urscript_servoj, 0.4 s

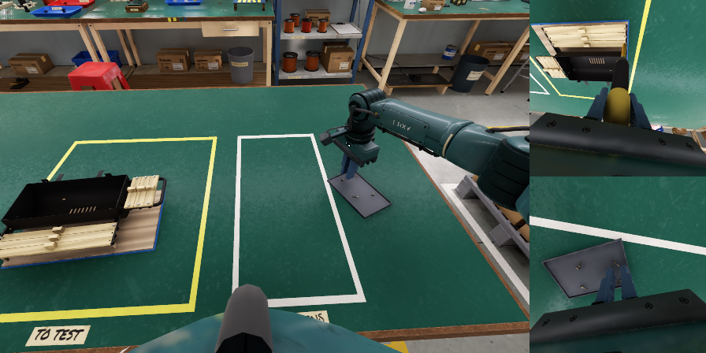R joints 74 28 -84 51 -102 81 -89, 604 -261 30, 1 -3 -100, 92 38 -1, 12. L joints 69 94 -61 95 96 -73 -9, 437 533 235, 43 -8 -90, 18 98 0, 35. Torso joints 353. Base. Camera 111 -4 523, 70 -4 -71, -6 -100 0
servoj([1.2926, 0.4814, -1.4604, 0.8920, -1.7866, 1.4092, -1.5457]) # right
rq_move(228) # right
servoj([1.2062, 1.6360, -1.0597, 1.6600, 1.6725, -1.2713, -0.1508]) # left
rq_move(174) # left
set_torso([0.353])
set_base([0.000, 0.000, 0.0000])

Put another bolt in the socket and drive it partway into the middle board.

servoj([1.2924, 0.4822, -1.4603, 0.8929, -1.7865, 1.4090, -1.5458]) # right
servoj([1.2011, 1.6345, -1.0629, 1.6588, 1.6713, -1.2622, -0.1518]) # left
rq_move(255) # left
